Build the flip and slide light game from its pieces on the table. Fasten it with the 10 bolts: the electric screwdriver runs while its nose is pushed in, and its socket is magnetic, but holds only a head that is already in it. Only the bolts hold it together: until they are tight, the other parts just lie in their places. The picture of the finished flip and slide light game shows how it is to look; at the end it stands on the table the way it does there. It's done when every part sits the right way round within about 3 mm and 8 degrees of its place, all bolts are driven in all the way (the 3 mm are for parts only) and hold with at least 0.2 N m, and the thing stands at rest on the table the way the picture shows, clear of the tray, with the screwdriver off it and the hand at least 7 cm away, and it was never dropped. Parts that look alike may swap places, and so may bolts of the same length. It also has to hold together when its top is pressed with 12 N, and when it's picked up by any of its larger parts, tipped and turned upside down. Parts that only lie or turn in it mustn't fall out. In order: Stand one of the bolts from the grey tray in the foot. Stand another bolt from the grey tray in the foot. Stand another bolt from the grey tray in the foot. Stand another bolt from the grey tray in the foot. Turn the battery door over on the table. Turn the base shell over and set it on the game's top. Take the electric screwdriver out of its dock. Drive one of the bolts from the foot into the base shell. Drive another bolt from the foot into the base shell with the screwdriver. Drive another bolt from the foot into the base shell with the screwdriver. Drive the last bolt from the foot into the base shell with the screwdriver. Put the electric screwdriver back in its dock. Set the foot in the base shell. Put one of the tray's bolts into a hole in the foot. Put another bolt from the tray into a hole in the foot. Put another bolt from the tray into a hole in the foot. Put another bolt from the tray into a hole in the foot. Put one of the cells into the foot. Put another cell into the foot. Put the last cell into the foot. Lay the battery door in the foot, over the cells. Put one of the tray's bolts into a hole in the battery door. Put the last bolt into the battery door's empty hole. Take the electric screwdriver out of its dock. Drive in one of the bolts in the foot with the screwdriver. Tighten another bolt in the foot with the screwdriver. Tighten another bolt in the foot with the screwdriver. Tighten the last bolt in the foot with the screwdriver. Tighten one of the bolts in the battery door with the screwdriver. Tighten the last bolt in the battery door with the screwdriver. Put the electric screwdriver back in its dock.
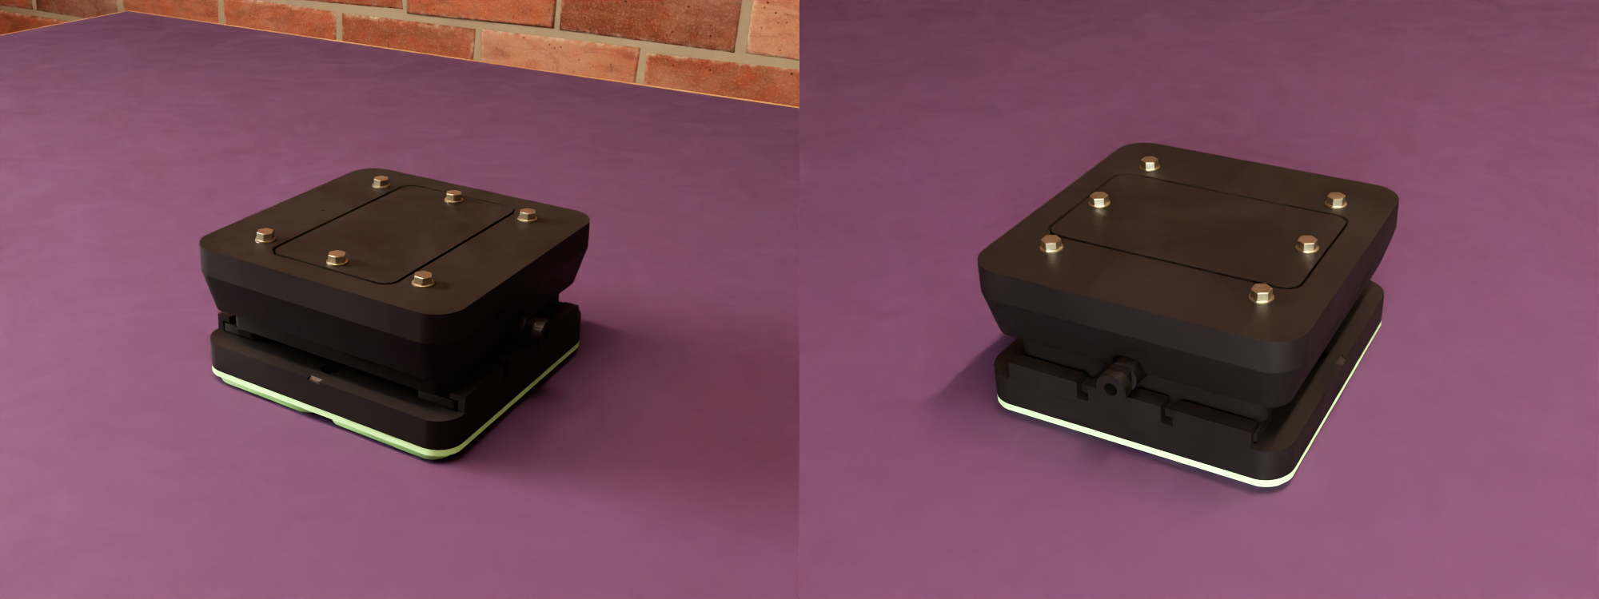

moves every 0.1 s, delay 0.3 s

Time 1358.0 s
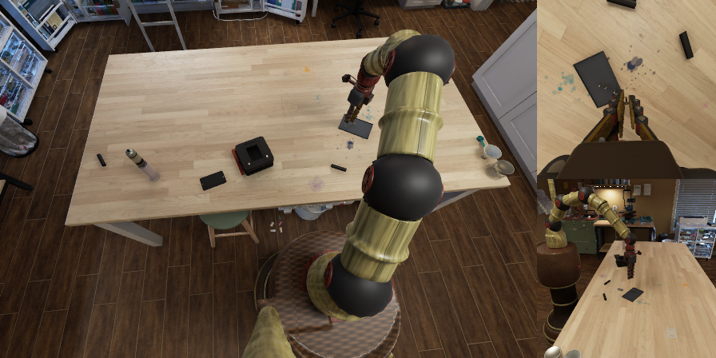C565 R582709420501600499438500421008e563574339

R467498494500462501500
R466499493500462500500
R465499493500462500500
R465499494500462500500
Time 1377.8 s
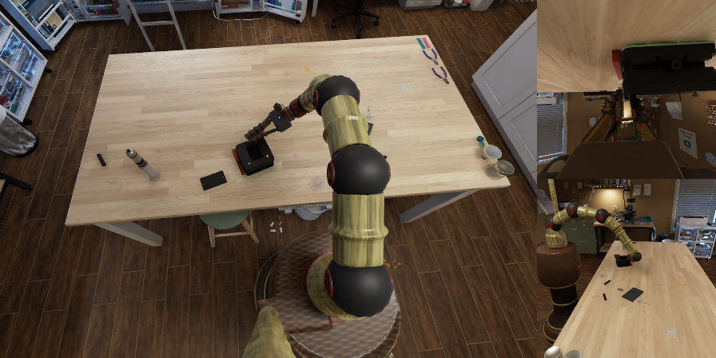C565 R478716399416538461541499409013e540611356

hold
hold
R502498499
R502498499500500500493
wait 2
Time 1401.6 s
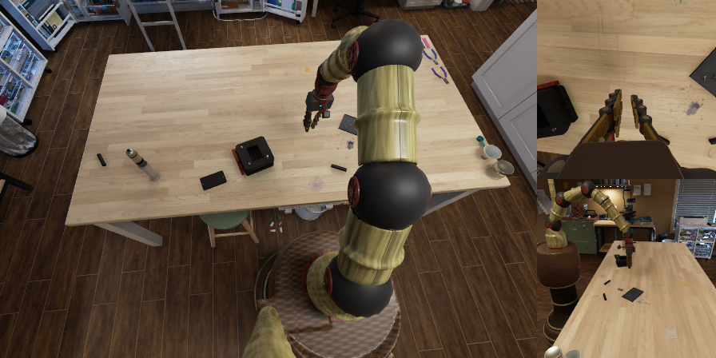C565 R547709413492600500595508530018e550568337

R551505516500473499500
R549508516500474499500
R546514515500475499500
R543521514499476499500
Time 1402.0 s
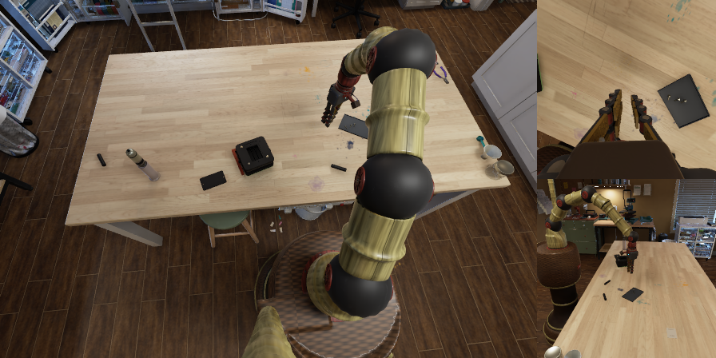C565 R566710419492600495580510559018e558575342

R533529511500481499500
R522532508500488499500
R510524503501494499500
R502511500
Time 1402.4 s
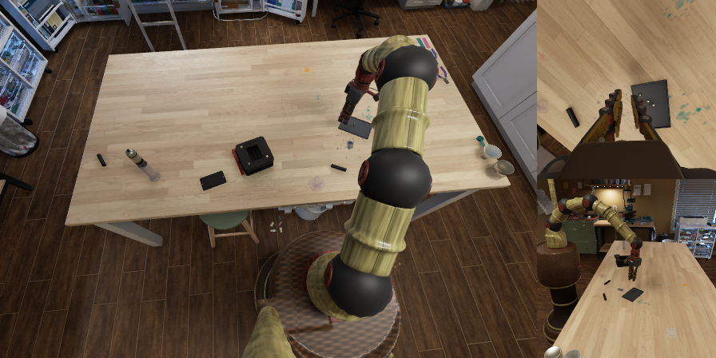C565 R588718426494599490551511586018e570592349

R499502499
R499501499
R499502499
R499502499
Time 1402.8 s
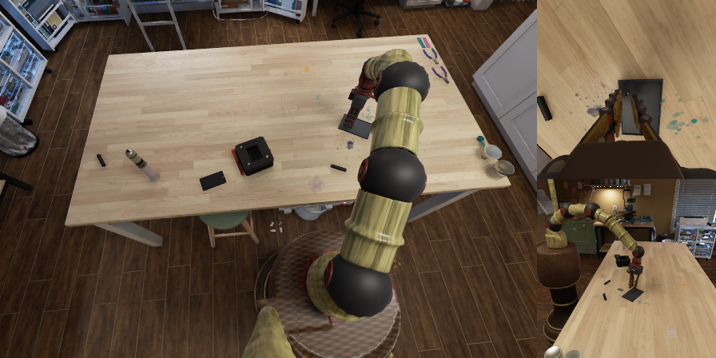C565 R592727427495599490543511589018e571598350

R499500499
hold
hold
hold
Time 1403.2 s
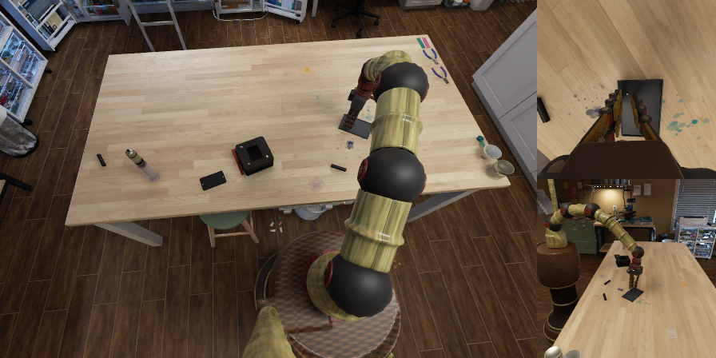C565 R592728428496599491544510589018e571598351

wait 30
R499498499500501500495
R499498500500503500500
R499498500500507500500
R498499501499513501505
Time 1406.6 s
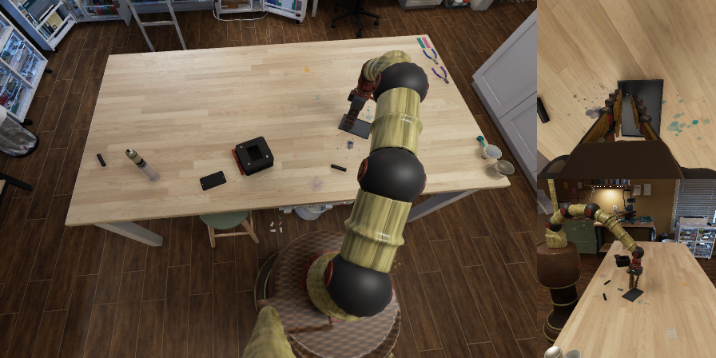C565 R592728428496599491544510589018e571599351

R496499502499518501500
R496499503499521501500
R497498503500521501500
R498498501500517502500
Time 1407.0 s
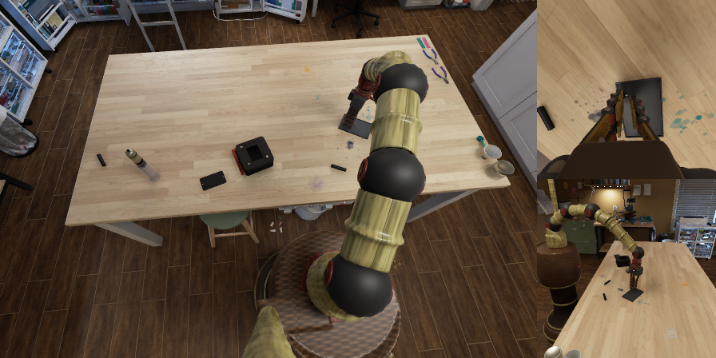C565 R591728429493599490558512580013e572600351

R498498500500511501500
hold
R498497500500501500500
R499498499
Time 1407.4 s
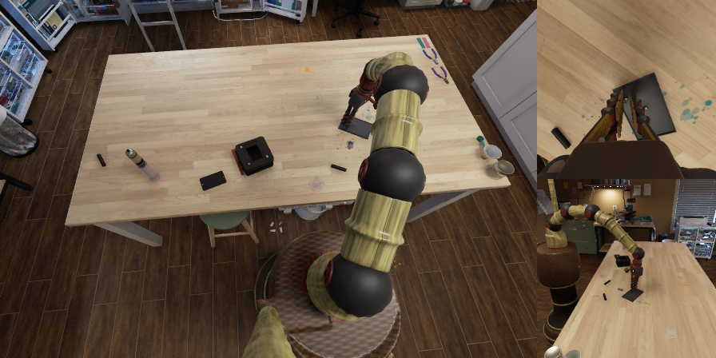C565 R590729430489599492576513564013e573601351

hold
hold
hold
hold
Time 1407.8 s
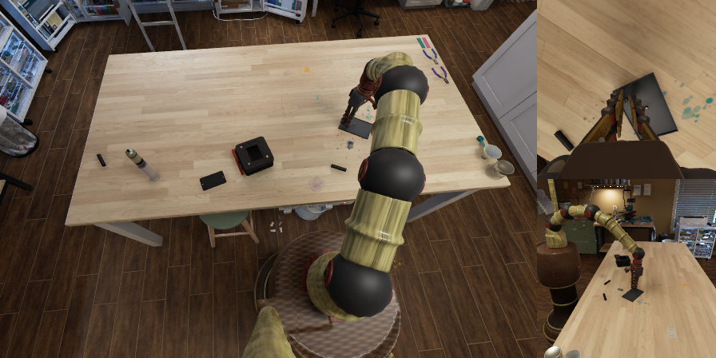C565 R590729430489599492576513563013e573601351

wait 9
R500499498
R500501498
R499502497
R499503498
R499502498
R499502499
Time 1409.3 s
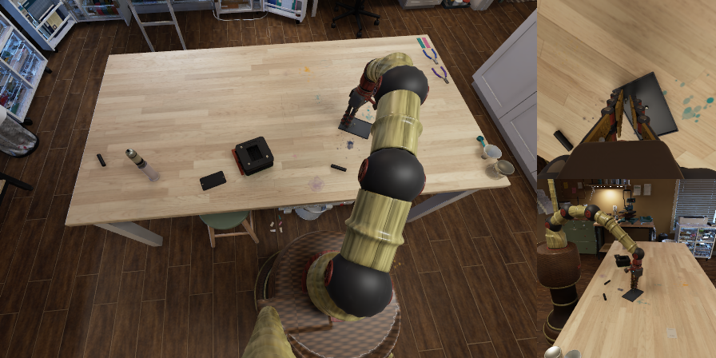C565 R591729430489599492576513563013e573601351

R498500499
R498500499
R498500499
R498501499
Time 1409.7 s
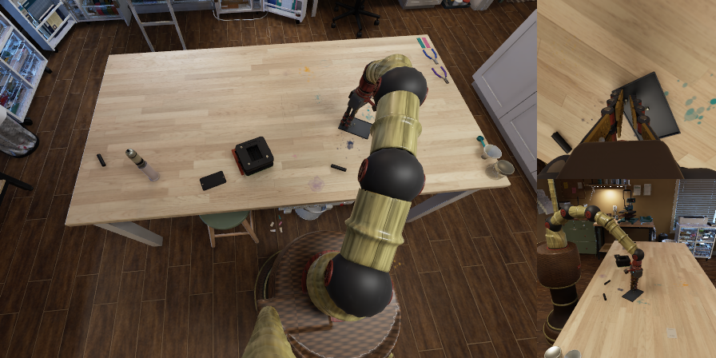C565 R590731429489599492576513563013e573602352

hold
R499500499
R499498498
hold
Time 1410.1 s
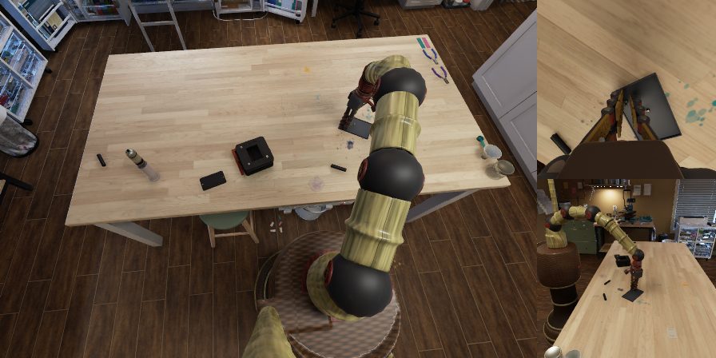C565 R590732429489599492576513563013e573603352

hold
hold
hold
hold
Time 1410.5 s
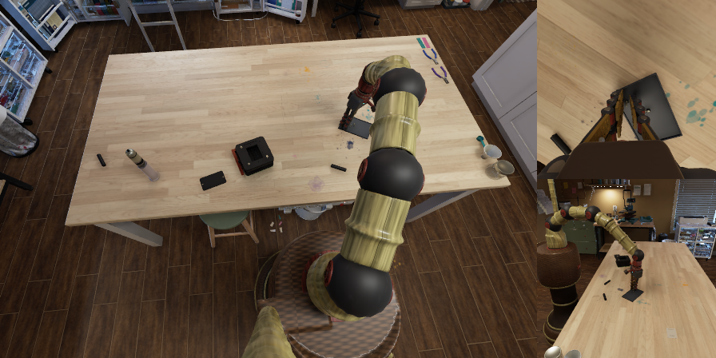C565 R590732429489599492576513563013e573603352

hold
hold
R499498499500500500495
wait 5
R499498499500500500497
hold
hold
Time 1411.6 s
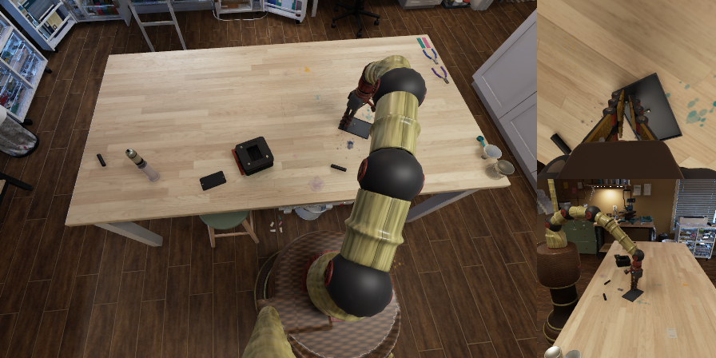C565 R590732429489599492576514563009e573603352

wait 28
R500497499
R500493499
R499486498
R496475497501502500500
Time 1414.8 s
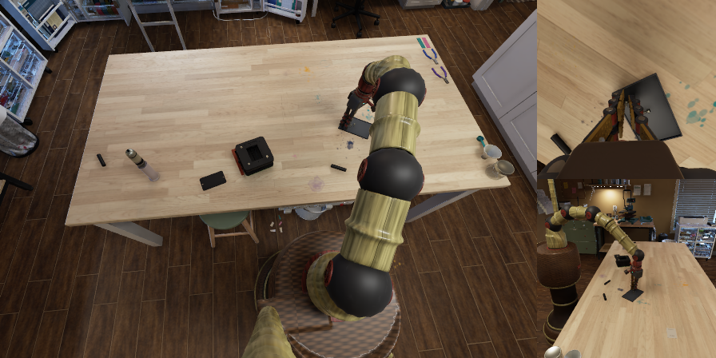C565 R590732429489599492576514563008e573603352

R492465496501504500500
R481461494500508499500
R468463490500513499500
R457469489500518499500
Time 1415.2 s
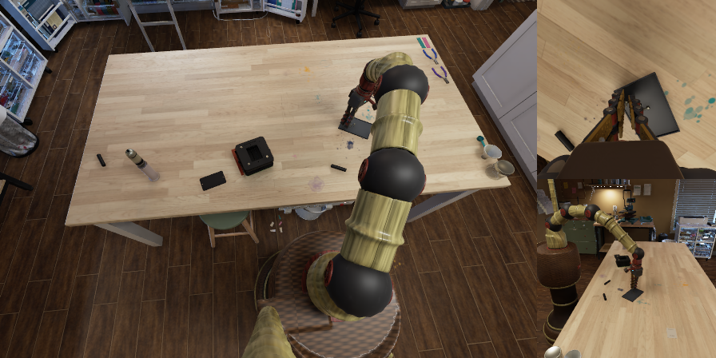C565 R589725429489599493577513562008e572595349

R453474489500521499500
R450483487500522499500
R449488486500523499500
R448492485500523498500
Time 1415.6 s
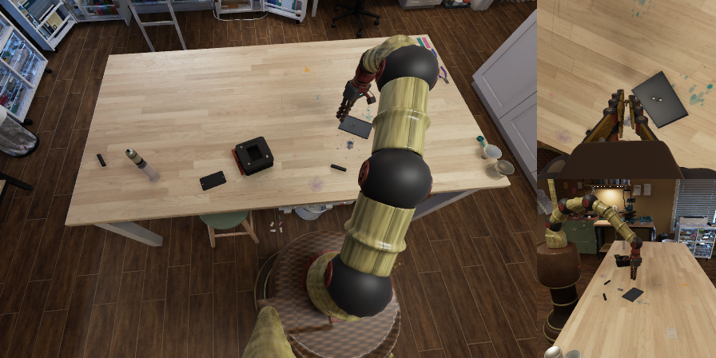C565 R578713426489599496587511549008e565583346

R449493485500523498500
R448496484500523499500
R449497483500524499500
R449499482499523499500
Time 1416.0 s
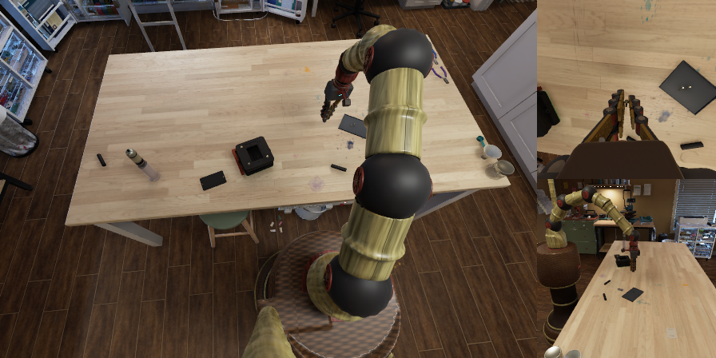C565 R555708421492600500599508515008e551571339

R449499482499523499500
R448499484500523499500
R449500484499524499500
R449500484499524499500
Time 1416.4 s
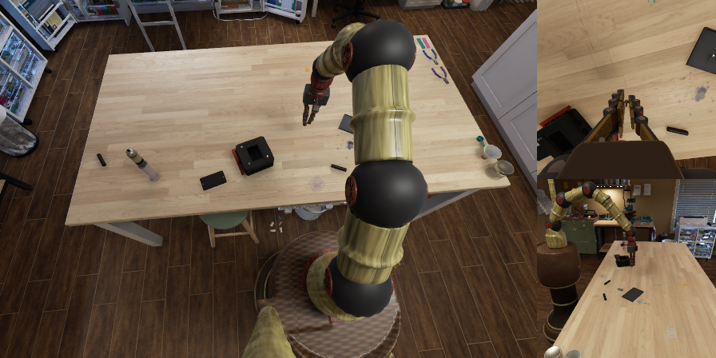C565 R534707415495600502598505482008e539566335

R449500485499523499500
R449499485499523499500
R449499484499524500500
R449500483499524500500
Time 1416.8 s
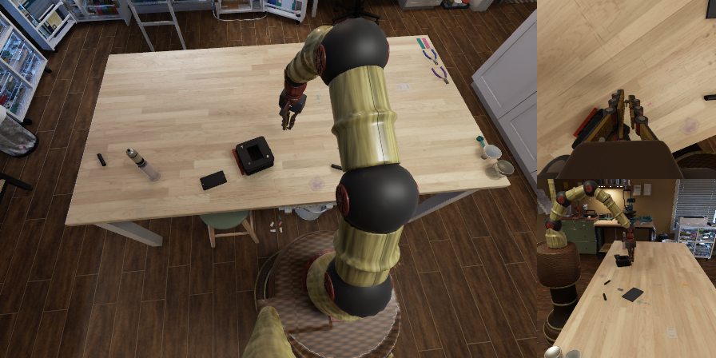C565 R513708409499600503587502450008e527564332

R450501483499523500500
R454503485499521499500
R461504488499518500500
R477505491499511501500
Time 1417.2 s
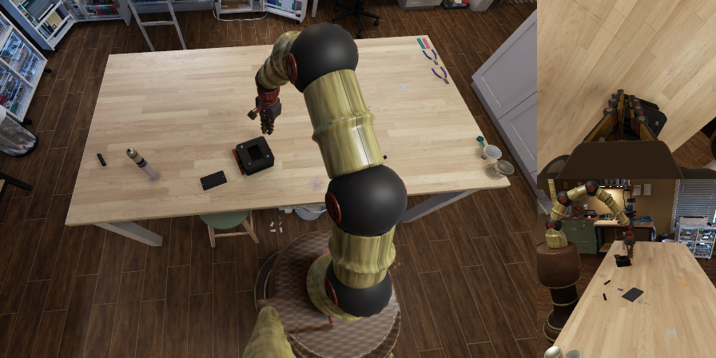C565 R492709403501600502566500424008e515565330

R492503496499505501500
R501501499
R502501500
R501502498
